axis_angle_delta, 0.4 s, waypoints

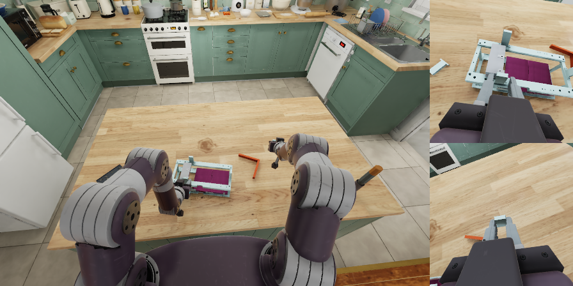R 627 -384 171, 75 -16 -64, -22 -98 0, 22. L 463 98 128, 76 -17 -63, -22 -98 0, 34. Base. Camera 21 -8 933, 64 -6 -76, -9 -100 0

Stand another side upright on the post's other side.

right position: -4.9 -5.0 0.0; rotation: -0.97 0.14 0.22 0.4; gripper: 2.0
left position: -3.0 1.2 3.0; rotation: 0.19 0.72 0.66 4.2; gripper: 4.4
base: 0.0 0.0 0.0
